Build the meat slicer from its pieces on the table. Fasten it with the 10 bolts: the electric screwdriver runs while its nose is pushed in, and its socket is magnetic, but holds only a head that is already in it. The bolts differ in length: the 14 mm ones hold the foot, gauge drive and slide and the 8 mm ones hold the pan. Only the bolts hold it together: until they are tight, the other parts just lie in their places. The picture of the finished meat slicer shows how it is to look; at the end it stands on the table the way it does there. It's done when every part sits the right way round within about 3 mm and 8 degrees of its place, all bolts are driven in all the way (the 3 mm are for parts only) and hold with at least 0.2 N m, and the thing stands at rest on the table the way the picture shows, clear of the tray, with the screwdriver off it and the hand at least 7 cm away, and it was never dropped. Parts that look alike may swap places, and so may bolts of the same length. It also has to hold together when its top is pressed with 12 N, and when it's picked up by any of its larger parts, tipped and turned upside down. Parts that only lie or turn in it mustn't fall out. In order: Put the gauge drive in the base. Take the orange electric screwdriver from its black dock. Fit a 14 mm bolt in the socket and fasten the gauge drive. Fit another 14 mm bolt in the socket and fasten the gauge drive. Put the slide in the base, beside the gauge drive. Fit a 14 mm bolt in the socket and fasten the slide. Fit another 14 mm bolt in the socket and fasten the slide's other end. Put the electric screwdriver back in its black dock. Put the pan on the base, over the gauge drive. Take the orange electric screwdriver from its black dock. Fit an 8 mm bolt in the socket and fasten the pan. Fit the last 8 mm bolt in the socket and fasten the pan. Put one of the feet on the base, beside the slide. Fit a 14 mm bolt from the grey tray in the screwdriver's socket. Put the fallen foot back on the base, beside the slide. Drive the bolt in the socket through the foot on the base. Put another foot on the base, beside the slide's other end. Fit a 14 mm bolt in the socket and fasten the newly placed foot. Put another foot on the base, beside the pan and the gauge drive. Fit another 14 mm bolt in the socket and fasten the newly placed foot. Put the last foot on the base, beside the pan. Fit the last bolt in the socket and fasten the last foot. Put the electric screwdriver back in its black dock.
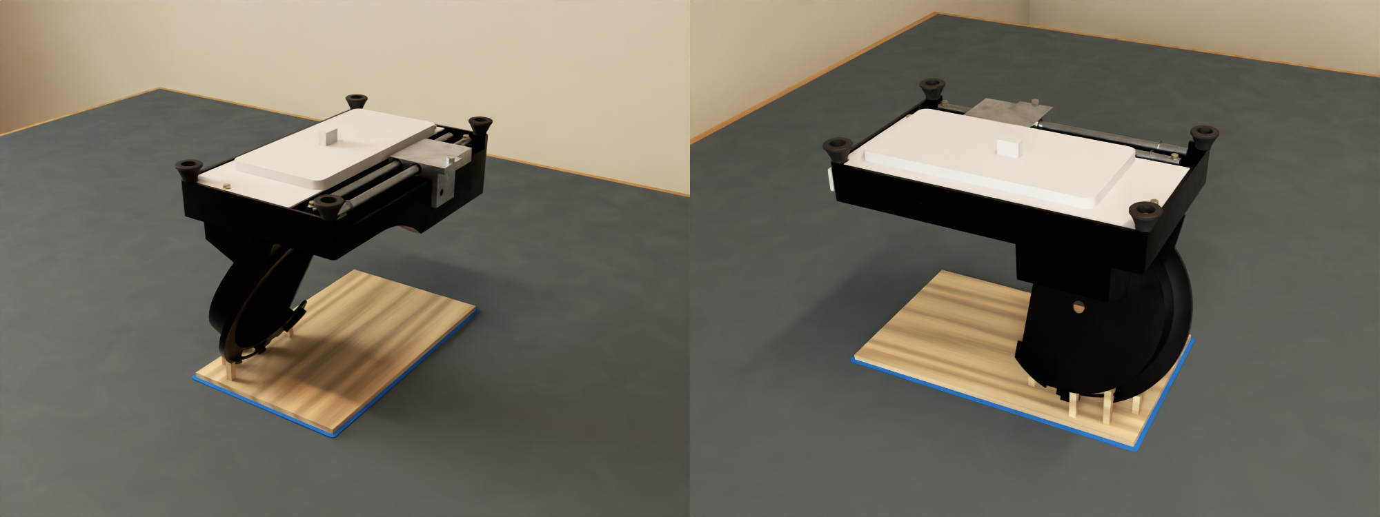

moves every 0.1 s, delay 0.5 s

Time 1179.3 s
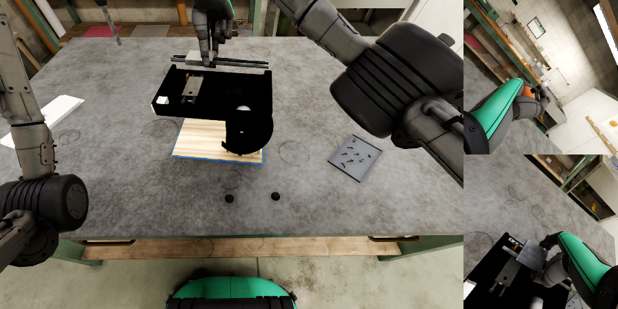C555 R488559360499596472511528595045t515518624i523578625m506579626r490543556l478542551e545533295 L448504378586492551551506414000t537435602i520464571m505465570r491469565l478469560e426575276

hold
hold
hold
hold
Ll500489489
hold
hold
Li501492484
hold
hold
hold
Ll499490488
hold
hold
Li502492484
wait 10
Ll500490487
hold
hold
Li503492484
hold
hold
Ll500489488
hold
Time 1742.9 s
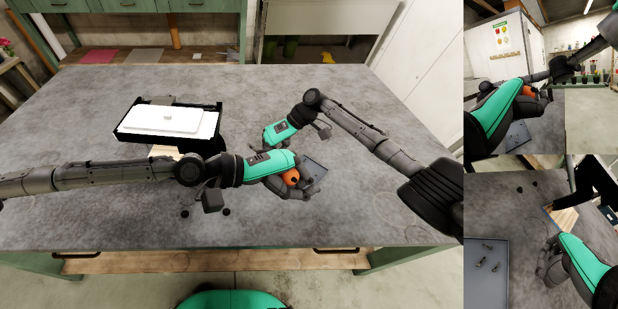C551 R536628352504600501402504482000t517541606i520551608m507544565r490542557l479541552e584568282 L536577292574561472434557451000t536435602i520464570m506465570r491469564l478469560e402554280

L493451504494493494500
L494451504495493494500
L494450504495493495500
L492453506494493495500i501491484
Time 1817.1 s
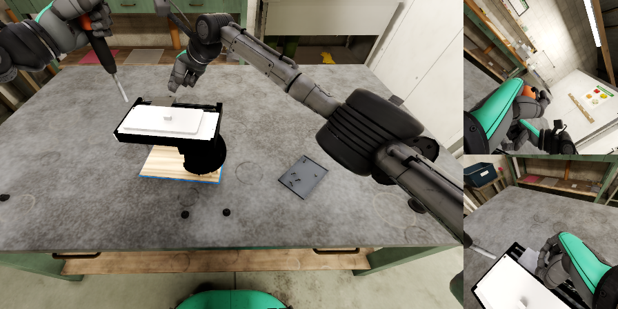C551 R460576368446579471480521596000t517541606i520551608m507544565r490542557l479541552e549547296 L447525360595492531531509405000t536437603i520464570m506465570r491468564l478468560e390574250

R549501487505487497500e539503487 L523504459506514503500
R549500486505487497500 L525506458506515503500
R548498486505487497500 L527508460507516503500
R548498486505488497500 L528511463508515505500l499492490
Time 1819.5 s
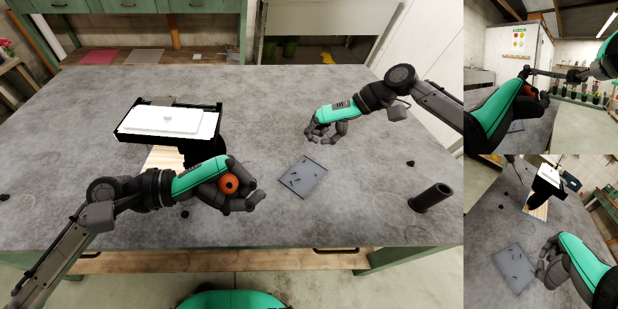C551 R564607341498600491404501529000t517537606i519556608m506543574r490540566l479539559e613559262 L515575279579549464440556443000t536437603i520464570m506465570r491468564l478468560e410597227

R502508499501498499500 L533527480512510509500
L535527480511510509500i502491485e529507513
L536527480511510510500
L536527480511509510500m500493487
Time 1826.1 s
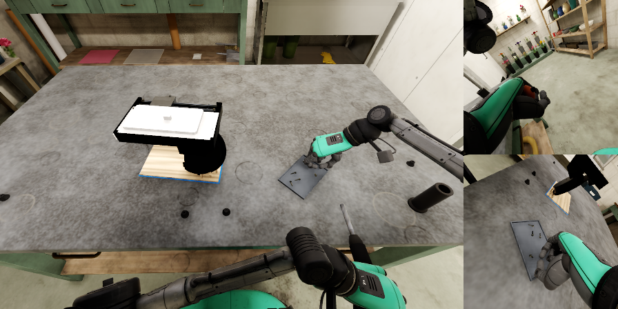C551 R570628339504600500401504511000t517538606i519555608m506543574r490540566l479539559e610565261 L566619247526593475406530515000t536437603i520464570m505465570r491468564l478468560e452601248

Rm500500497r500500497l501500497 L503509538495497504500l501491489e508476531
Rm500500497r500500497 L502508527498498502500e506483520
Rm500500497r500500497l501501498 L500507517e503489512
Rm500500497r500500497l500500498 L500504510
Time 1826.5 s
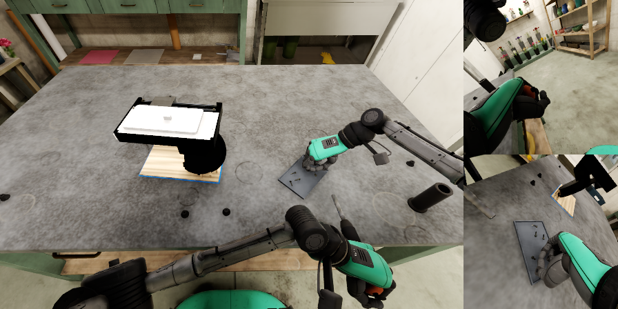C551 R568631339503600500400503504000t517541607i519553608m506543574r490540566l479539559e608566263 L568622258522592468404526510000t536437603i520464570m505465570r491468564l478468560e454597257

Rm500500497r500500497l500500498 L500502504e500496504
Rm500500497r500501498l500501498 Lm500492487l500491490
Rm500501498r500501498
Rm500501498r500501499l500501499
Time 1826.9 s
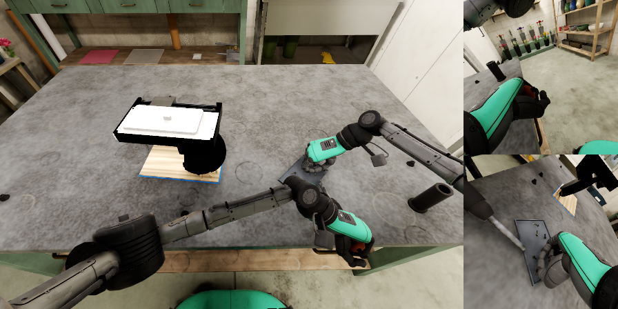C551 R568633339503600500400503503000t518541606i519552608m506543570r490540562l479539556e608567263 L569626274517590459402520504000t536437603i520464570m506465570r491468564l479468560e458587271

Rm500501499r500501499l500501499
hold
Rr500501499
hold
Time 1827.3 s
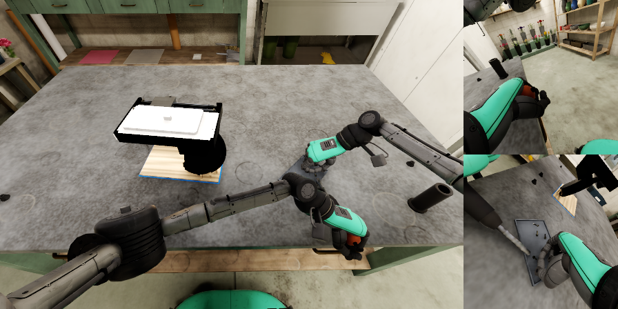C551 R568633339503600500400503504000t518541606i519552608m506543566r490540559l479540554e608567263 L569628277517590460402520504000t536437603i520464570m506465569r491468564l479468560e459585273

Lm499492487
Ll499492490
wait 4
Lm500492487
Ll500491490
Li502491486
R500500500
R500501500
Ll500491490
R499501499 Lr499487490
hold
Rt500504498
Lm501492487
hold
hold
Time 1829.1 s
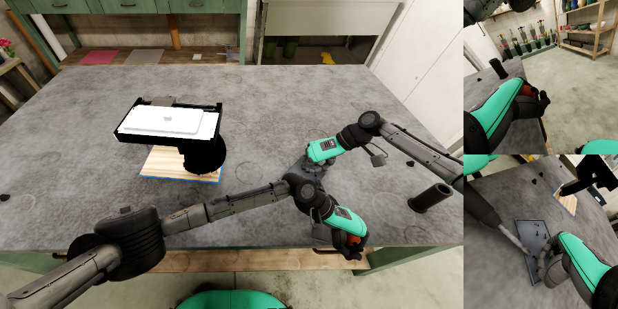C551 R568633339503600500400503504000t518541606i519551607m506545564r490542557l478541552e608567263 L569628277517590460402520504000t536437603i520464570m505465570r491468564l478468560e459586273

hold
Re497508498
hold
Lm500492487
Lr500487491
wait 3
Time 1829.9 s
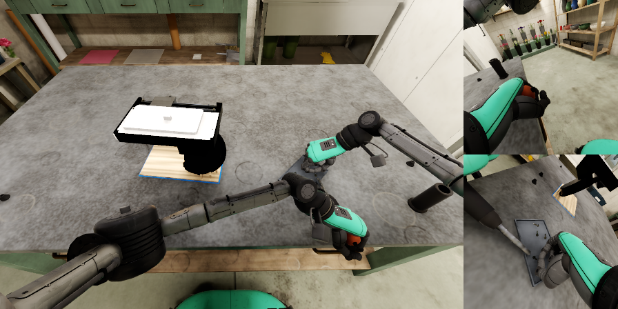C551 R568633339503600500400503504000t517541606i519551607m506545564r490542557l478541552e607568262 L569628277517590460402520504000t536437603i520464570m506465570r491468564l478468560e459585273

hold
hold
hold
Lm499492487
hold
hold
hold
hold
Li501491485
hold
Lm500492487
hold
Lr500487490l501491490
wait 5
Lm501492487
hold
hold
hold
Ll500492490
hold
hold
Lm500492487l500492491
hold
hold
L500499501
L500500502e500495505
L500501502
L499502503m499492487e500494506
L499501503
L499501504e500494506
L500499503
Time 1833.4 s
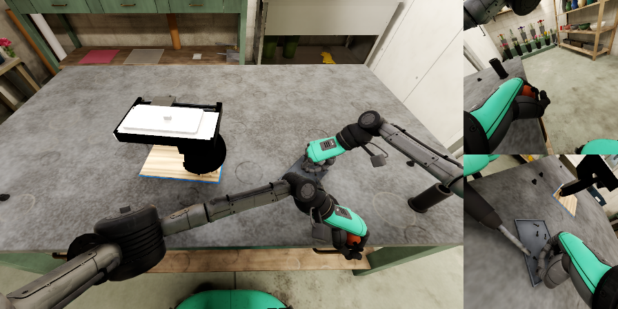C551 R568633339503600500400503504000t517541606i519551607m506545564r490542557l478541552e607569262 L569628277517590460402520504000t536437603i520464570m506465570r491468564l478468560e459586273

Le501494506
L500499501
hold
Lm500492487
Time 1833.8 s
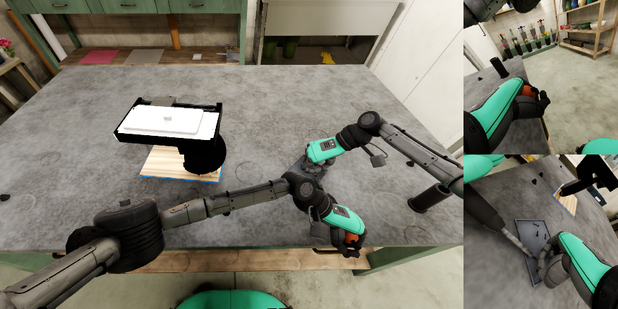C551 R568633339503600500400503504000t517541606i519551607m506545564r490542557l478541552e607569262 L569629278517590460402520504000t536437603i520464570m505465570r491468564l478468560e458583276

L500499500
Li502491486l500492490
L500499500499500500500
hold
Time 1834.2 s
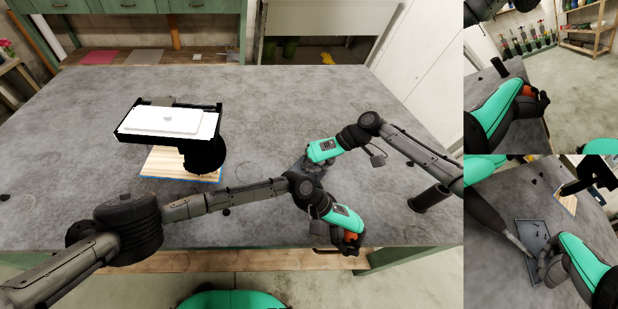C551 R568633339503600500400503504000t517541606i519551607m506545564r490542557l478541552e607569262 L569629279517590460402520504000t536437603i520464570m505465570r491468564l478468560e458581277

Lm501492488
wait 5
Lm500492487
hold
hold
hold
hold
Le500498503
hold
L500500505m499492487e501493507
L500500511e503489509
L500499508
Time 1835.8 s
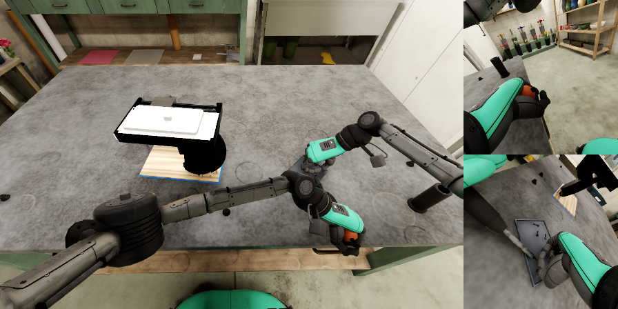C551 R568633339503600500400503504000t517541606i519551607m506545564r490542557l478541552e607569262 L569629279517590460402520504000t536437603i520464570m506465570r491468564l478468560e458581277

L500499497e499495504
L500500498
L500500504
L499499502
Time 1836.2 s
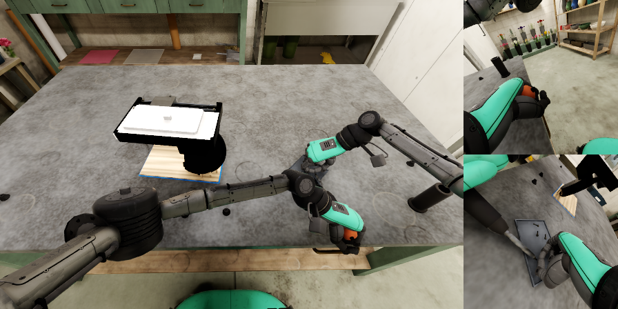C551 R568633339503600500400503504000t517541606i519551607m506545564r490542557l478541552e607569262 L569629281517590460402520504000t536437603i520464570m505465570r491468564l478468560e459580279

L498499496m500492487
L498499498
L500499504
L500499506
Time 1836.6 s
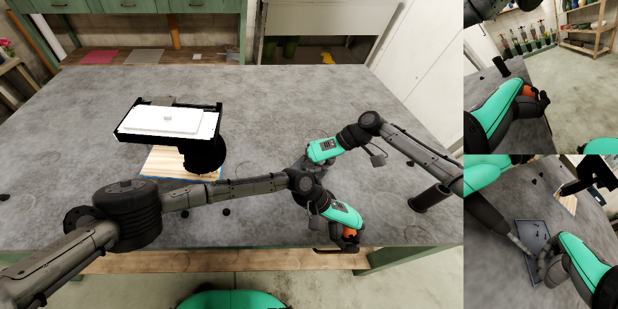C551 R568633339503600500400503504000t517541606i519551607m506545564r490542557l478541552e607569262 L569629281517590460402520504000t536437603i520464570m505465570r491468564l478468560e459577281

hold
Li501491485
hold
hold
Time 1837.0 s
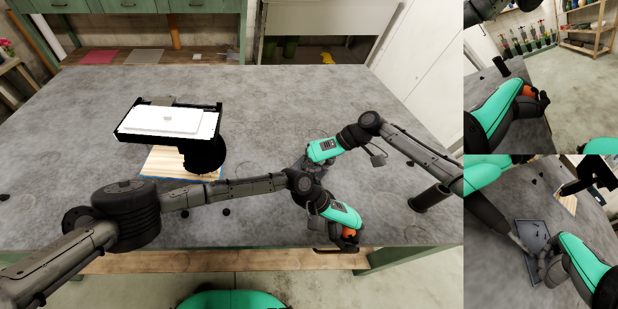C551 R568633339503600500400503504000t516541606i519551607m506545564r490542557l478541552e607569262 L569629281517590460402520504000t536437603i520464570m505465570r491468564l478468560e459577281

hold
Lm501492487
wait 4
R500499500
R501497500 Lm500493487
R500493500 L500499501
R499488500 L500498500
R499487501501500500500t502504498 L498495497
R500489502 L495491493
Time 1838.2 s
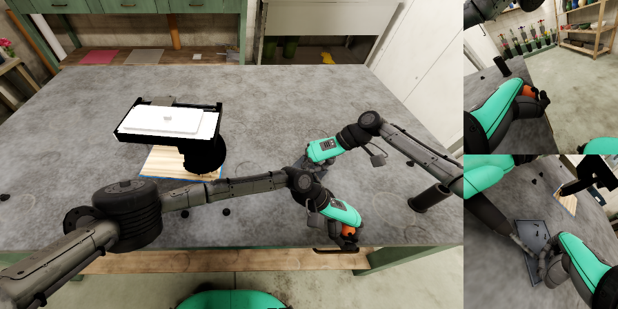C551 R568633339503600500400503503000t516541606i519551607m506545564r490542557l478541552e607569262 L569629282517590460402520504000t536437603i520464570m506465570r491468564l478468560e459577281

R500493502 L492489493m499492487
L491489494r499487491e487494507
L493491495
hold
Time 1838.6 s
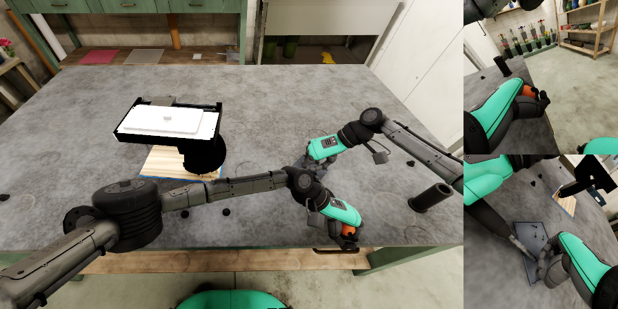C551 R568629339503600500400503503000t517541606i519551607m506545564r490542557l478541552e608567262 L569628281517590459402520504000t536437603i520464570m506465570r491468564l478468560e458577281

R500499499
hold
Lm500492487
hold
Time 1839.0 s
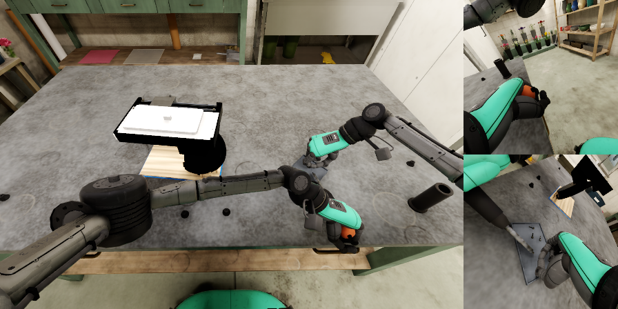C551 R568628340503600500400503503000t517541606i519551607m506545564r490542557l478541552e608567262 L566624279517590459402520504000t536437603i520464570m505465570r491468564l478468560e454576282

L500499500502500500500
Lr500487490
Ll501492490
hold
hold
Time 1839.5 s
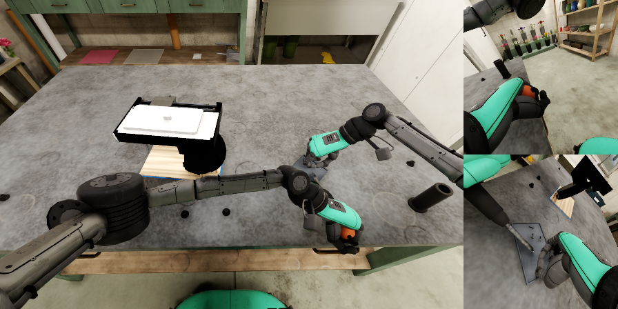C551 R568628340503600500400503503000t517541606i519551607m506545564r490542557l478541552e608567262 L565624279517589459402520504000t536437603i520464570m505465570r491468564l478468560e453575283

Lm501492487
hold
Ll499490489
hold
Li502491486
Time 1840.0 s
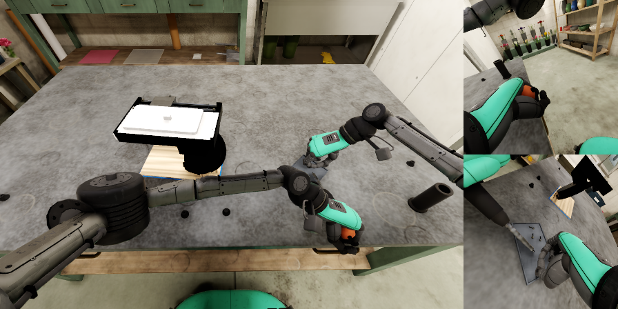C551 R568628340503600500400503503000t517541606i519551607m506545564r490542557l478541552e608567262 L565624279517590459402520504000t536437603i520464570m505465570r491468564l478468560e453575283

hold
hold
Lm500492487l500490489
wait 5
Lm499492487
hold
hold
hold
hold
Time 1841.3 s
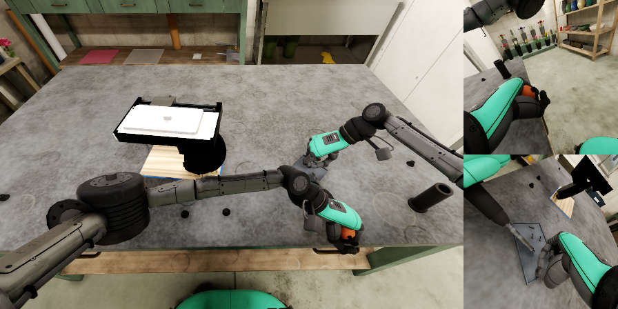C551 R568628340503600500400503503000t517541606i519551607m506545564r490542557l478541552e608567262 L565624279517590459402520504000t536437603i520464570m506465570r491468564l478468560e453575283

hold
hold
Lm500492487
hold
hold
Ll499491490
hold
Lr500487491
hold
hold
Li501491485
Lm501492487
hold
hold
Ll500490489
Lr500487490
hold
Lm500492487
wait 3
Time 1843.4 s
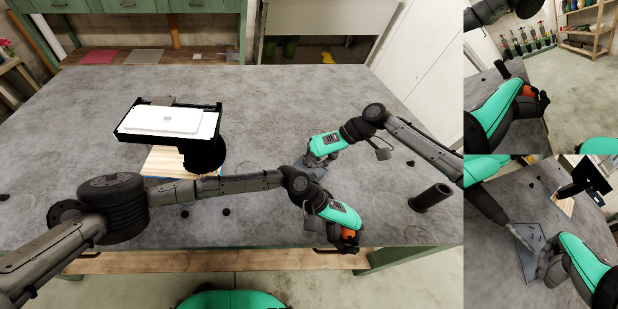C551 R568628340503600500400503503000t517541606i519551607m506545564r490542557l478541552e608567262 L565624279517590459402520504000t536437603i520464570m506465570r491468564l478468560e453575283

hold
hold
hold
Lm499492487
hold
hold
hold
hold
hold
hold
Lm500492487
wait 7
R499498500 L497498499m501492487
R497493500499500501500 L491496497
R491486501498501501500 L484492495l499491489
R481479503497502502500 L476484493500498498500
R472474505495502503500 L472477495498495496500
R463472506493503504500 L473469503495491493500m500492487
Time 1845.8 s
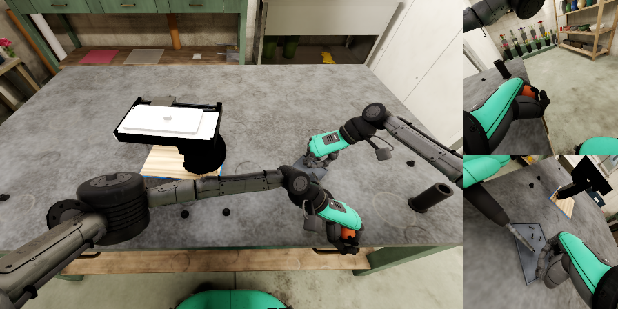C551 R568628340503600500400503503000t517541606i519551607m506545564r490542557l478541552e608567262 L565624279517590459402520504000t536437603i520464570m505465570r491468564l478468560e453575283

R458473506493503505500 L477463511493487491500i502491486
R457474507493504505500 L480459518492484489500e461497493
R458474507492504505500 L482457522491482488500l500490489
R459474507492504505500e480495520 L482456522491482487500
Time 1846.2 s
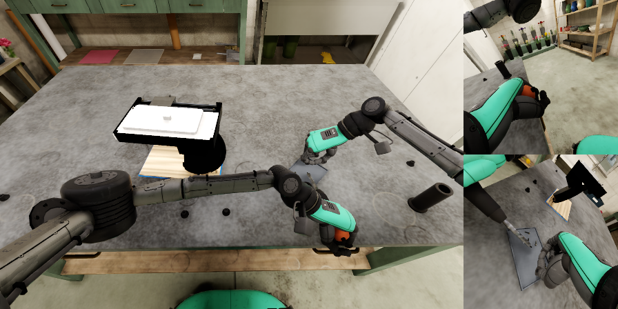C551 R562621341501600497400501505000t517541606i519551607m506545564r490542557l478541552e606566266 L557619276520589459403522501000t536437603i520464570m506465570r491468564l478468560e440575284

R459474506492504505500 L482456520491483487500
R460474506493504505500 L483457519491482487500e472494489
R460475506493503505500 L484459519491482487500m499492487
R460475507493503505500 L485458518491482487500
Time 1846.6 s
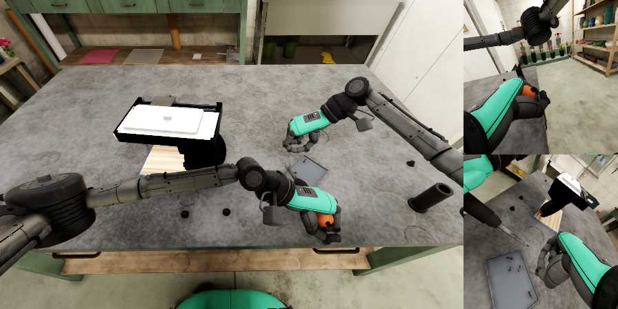C551 R547611343495599487401496510000t517541606i519551607m506545564r490542557l478541552e600566272 L550605281538582457407533482000t536437603i520464570m506465570r491468564l478468560e427574282

R460475506492504505500 L486457516491483488500
R459475505492504505500 L486456516491483488500
R460475505493504505500 L486456518491482487500
R462475505494504504500 L485457519491482487500
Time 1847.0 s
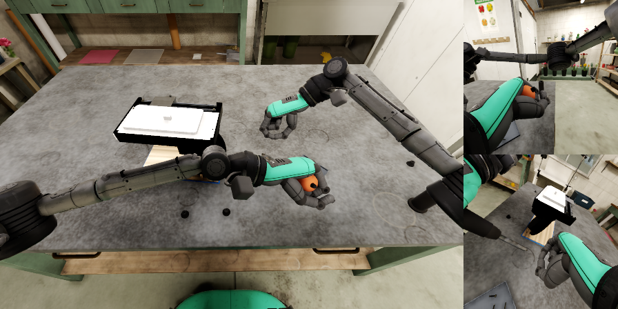C551 R528600346486596476402490516000t517541606i519551607m506545564r490542557l478541552e591564280 L543586290564566460424545453000t536437603i520464570m506465570r491468564l478468560e413573277

R467478505494504504500 L485458519491482488500
R475483504496503503500 L486458518490481488500
R485489503498501502500 L486458517490481487500l500490490
R494495501499501501500 L487457516491481487500m500492487
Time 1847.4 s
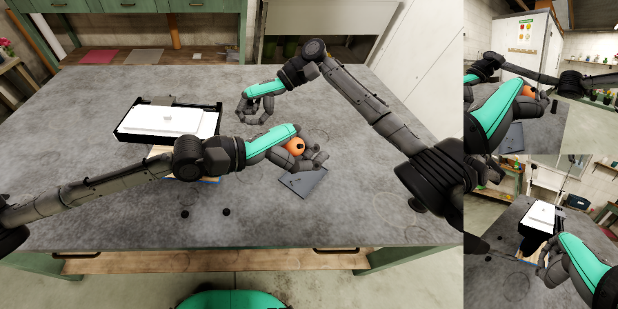C551 R508587348477591465404485523000t517541606i519551607m506545564r490542557l478541552e577561289 L537564299586544473453548426000t536437603i520464570m505465569r491468564l478468560e407579267

R499498500 L487457516491481488500e552519492
L487457517490481488500l500491490e543506507
L487459518490482488500e531495520
L485466521491484489500e518489525
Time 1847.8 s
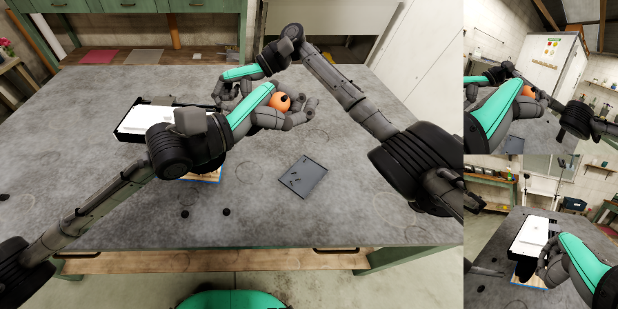C551 R496579350471587459406482529000t517541606i519551607m506545564r490542557l478541552e570558292 L531548307596526491480544412000t536437603i520464570m505465569r491468564l478468560e415590258

L482477526493486491500m501492488e503486525
L478491532495489493500e483485521
L475502536496491495500e478489512
L472507538496492496500i501491485r499487491
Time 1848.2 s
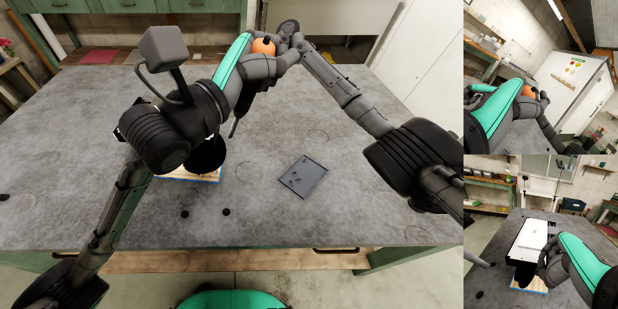C551 R494578351470586458406482530000t517541606i519551607m506545564r490542557l478541552e568557293 L525529316598507516513531406000t536437603i520464570m505465569r491468564l478468560e434598254

L474509536496494496500
L480512528497495497500
L486514519498496499500
L493515509
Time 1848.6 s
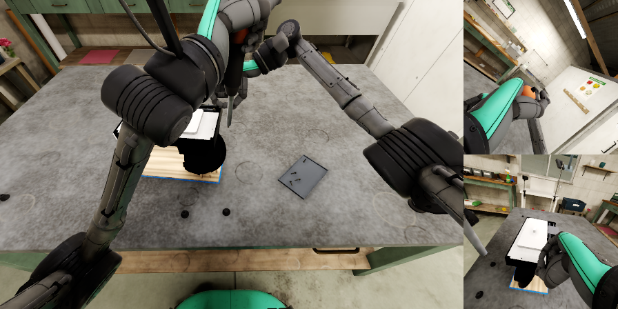C551 R494578351470586459406482530000t517541606i519551607m506545564r490542557l478541552e568557293 L517518328593496535535518408000t536437603i520464570m506465570r491468564l478468560e435593264

L498514503499499500500m500492487
L500511500
L500507499r500487491
L500503499499500501500
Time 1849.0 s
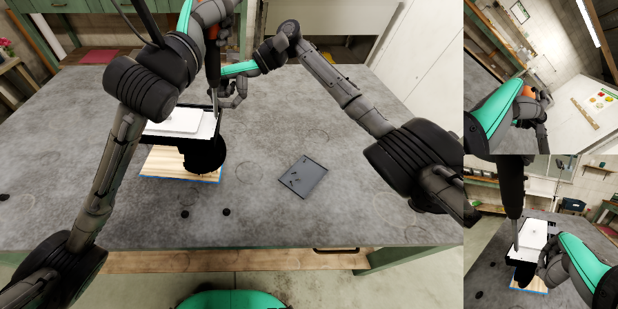C551 R494578351470586459406482530000t517541606i519551607m506545564r490542557l478541552e568557292 L506522343589492544545510411000t536437603i520464570m506465570r491468564l478468560e431593263

hold
hold
hold
hold
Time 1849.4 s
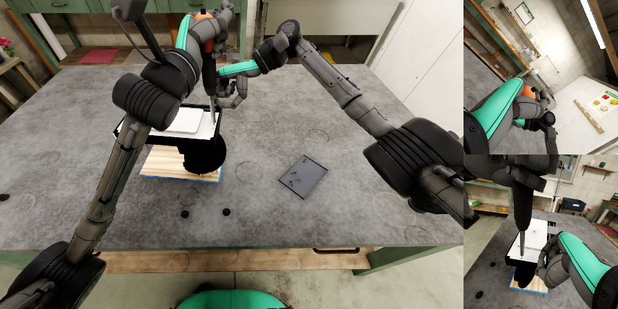C551 R494578351470586459406482530000t517541606i519551607m506545564r490542557l478541552e568557293 L504529346588491546547509412000t536437603i520464570m506465569r491468564l478468560e430596259

hold
hold
hold
hold
Ll499492490
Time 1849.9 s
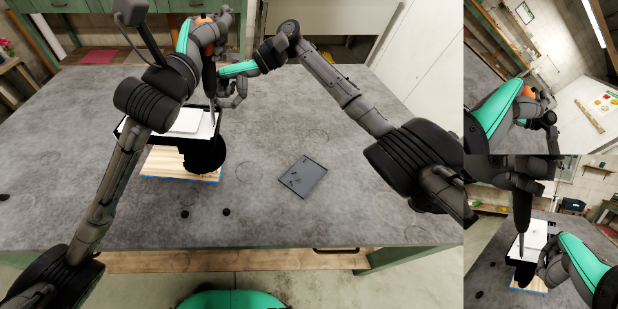C551 R494578351470586459406482530000t517541606i519551607m506545564r490542557l478541552e568557293 L504529346588492546547508412000t536437603i520464570m506465569r491468564l478468560e430596259

hold
Lm500492488
hold
hold
Ll500491490
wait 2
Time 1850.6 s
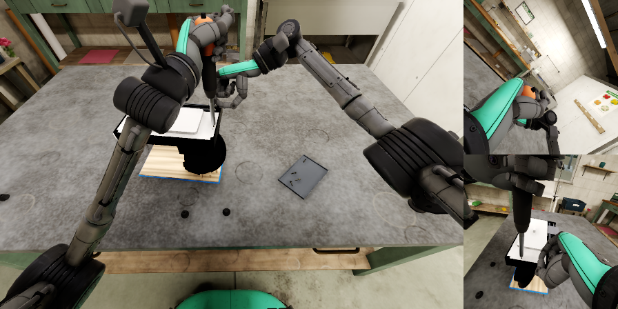C551 R494578351470586459406482530000t517541606i519551607m506545564r490542557l478541552e568557293 L504529346588492546547508412000t536437603i520464570m505465570r491468564l478468560e430596259

Ll500491490
hold
hold
hold
Lr500487490
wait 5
Ll501491490
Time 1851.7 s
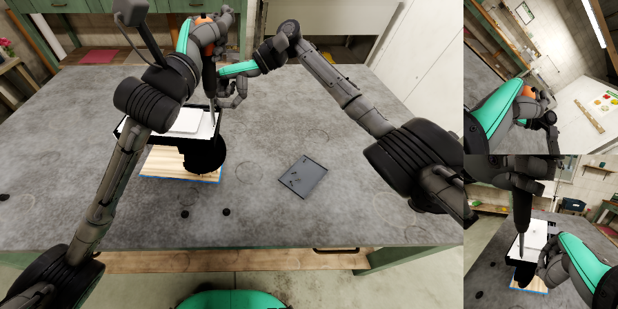C551 R494578351470586459406482530000t517541606i519551607m506545564r490542557l478541552e568557293 L504529346588492546547508412000t536437603i520464570m505465570r491468564l478468560e430596259

Li502490486
Lr500487491
hold
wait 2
Ll500491490
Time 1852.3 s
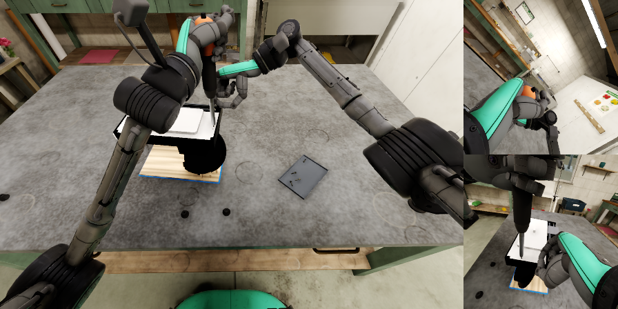C551 R494578351470586459406482530000t517541606i519551607m506545564r490542557l478541552e568557293 L504529346588492546547508412000t536437603i520464570m505465570r491468564l478468560e430596259

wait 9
Ll499492490
hold
hold
Li501491485
hold
hold
hold
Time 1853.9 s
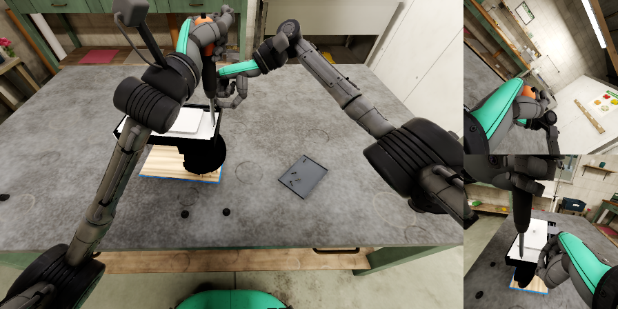C551 R494578351470586459406482530000t517541606i519551607m506545564r490542557l478541552e568557293 L504529346588492546547508412000t536437603i520464570m505465570r491468564l478468560e430596259

Ll500491490
hold
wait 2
Ll500491490
hold
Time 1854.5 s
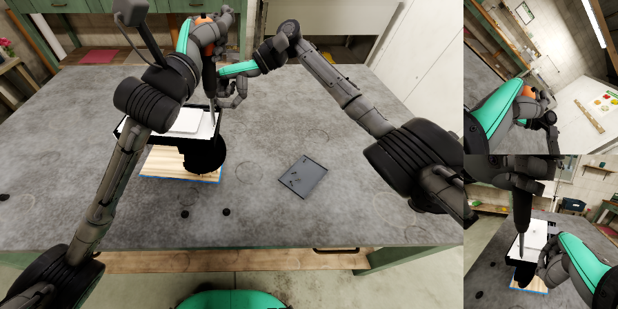C551 R494578351470586459406482530000t517541606i519551607m506545564r490542557l478541552e568557293 L504529346588492546547508412000t536437603i520464570m505465570r491468564l478468560e430596259

hold
hold
Lm499492487
hold
hold
Ll501491490
Lm500492487
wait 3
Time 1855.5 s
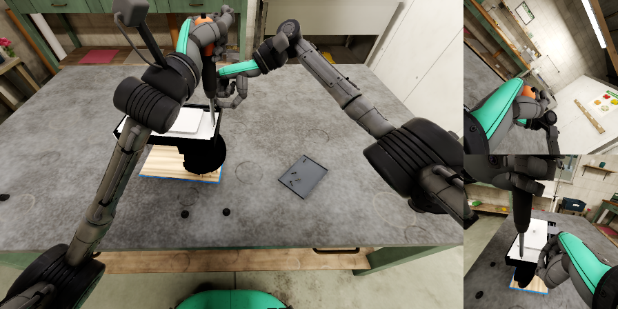C551 R494578351470586459406482530000t517541606i519551607m506545564r490542557l478541552e568557293 L504529346588492546547508412000t536437603i520464570m505465569r491468564l478468560e430596259

hold
Lm501492487
Ll500491490
hold
hold
Li502491485
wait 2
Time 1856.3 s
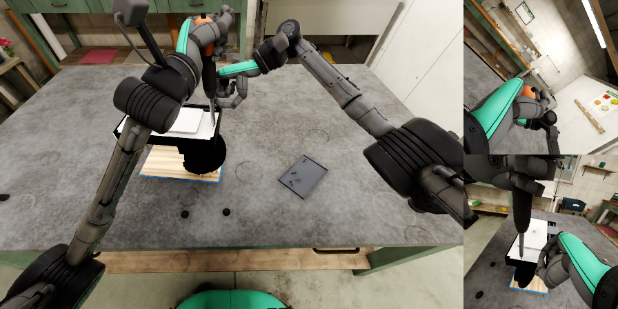C551 R494578351470586459406482530000t517541606i519551607m506545564r490542557l478541552e568557293 L504529346588492546547508412000t536437603i520464570m506465569r491468564l478468560e430596259

hold
hold
hold
hold
Lm500492487
Ll499491491
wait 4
Ll500492490
hold
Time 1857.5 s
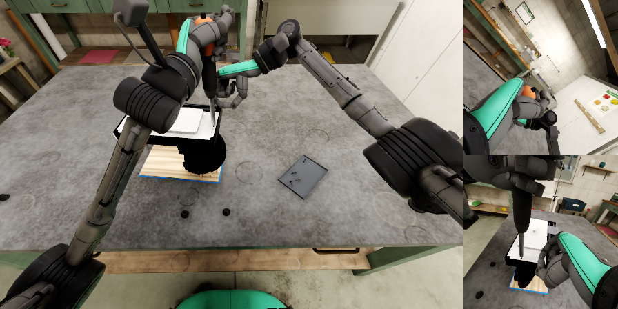C551 R494578351470586459406482530000t517541606i519551607m506545564r490542557l478541552e568557293 L504529346588492546547508412000t536437603i520464570m506465570r491468564l478468560e430596259

hold
hold
hold
hold
Li501491485
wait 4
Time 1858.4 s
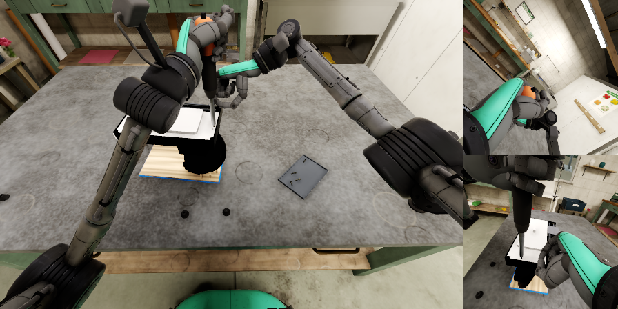C551 R494578351470586459406482530000t517541606i519551607m506545564r490542557l478541552e568557293 L504529346588492546547508412000t536437603i520464570m506465569r491468564l478468560e430596259

Lm499492488
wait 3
Ll501491490
L500500500m500492487r500488490
L498501500
hold
L499500499
